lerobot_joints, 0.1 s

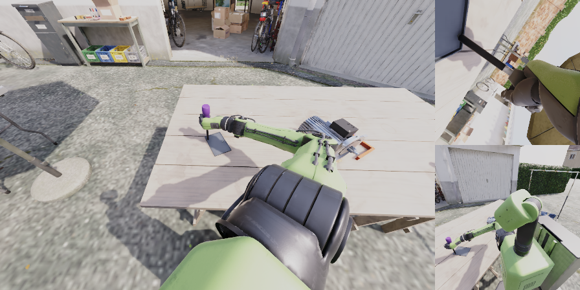R joints -15 64 98 6 -31, 552 -454 126, 91 -41 -9, 40 91 -12, 0, tips 24 61 119, 16 60 124, 6 38 71, -9 34 64. Torso joints 610. Base. Head -48 50. Camera 102 -58 601, 43 -48 -77, -74 -67 0
{"j1.pos": -14.9, "j2.pos": 64.1, "j3.pos": 97.6, "j4.pos": 6.1, "j5.pos": -30.6, "grip.pos": 0, "thumb_x.pos": 24.3, "thumb_y.pos": 60.7, "thumb_z.pos": 119.3, "index_x.pos": 15.8, "index_y.pos": 60.0, "index_z.pos": 124.0, "middle_x.pos": 6.2, "middle_y.pos": 38.1, "middle_z.pos": 71.1, "ring_x.pos": -9.3, "ring_y.pos": 34.2, "ring_z.pos": 64.3, "t1.pos": 609.7, "forward.pos": 0.0, "left.pos": 0.0, "turn_left.pos": 0.0, "pan.pos": -48.0, "tilt.pos": 49.9}

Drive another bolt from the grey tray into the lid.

{"j1.pos": -13.2, "j2.pos": 62.4, "j3.pos": 98.5, "j4.pos": 1.0, "j5.pos": -31.2, "grip.pos": 0, "thumb_x.pos": 11.5, "thumb_y.pos": 84.8, "thumb_z.pos": 102.2, "index_x.pos": 21.4, "index_y.pos": 32.6, "index_z.pos": 110.4, "middle_x.pos": 6.3, "middle_y.pos": 38.4, "middle_z.pos": 67.7, "ring_x.pos": -9.4, "ring_y.pos": 36.5, "ring_z.pos": 59.7, "t1.pos": 609.7, "forward.pos": 0.0, "left.pos": 0.0, "turn_left.pos": 0.0, "pan.pos": -47.9, "tilt.pos": 50.0}
